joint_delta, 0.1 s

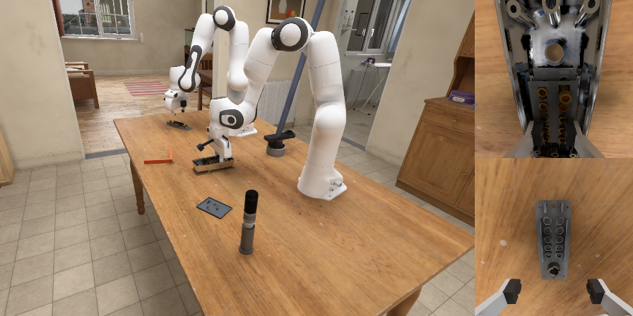R joints -21 1 -16 163 0 17 21, 348 -578 96, 0 0 -100, -85 -53 0, 78. L joints 50 19 -1 143 -9 21 53, 355 20 52, 0 8 -100, -6 -99 -8, 25. Camera 879 1028 630, -47 -76 -45, -87 50 6

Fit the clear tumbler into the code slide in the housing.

L501503498499498499502475
